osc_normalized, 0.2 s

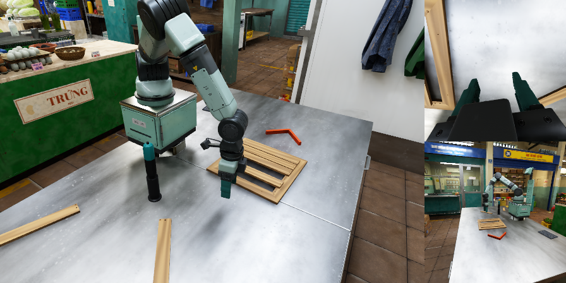R 440 -181 102, 0 1 -100, 23 -97 -1, 61. Camera 711 -725 649, -45 72 -53, 84 54 2

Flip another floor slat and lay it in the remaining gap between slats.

[-0.071, -0.143, -0.005, 0.001, -0.001, -0.226, -0.30]
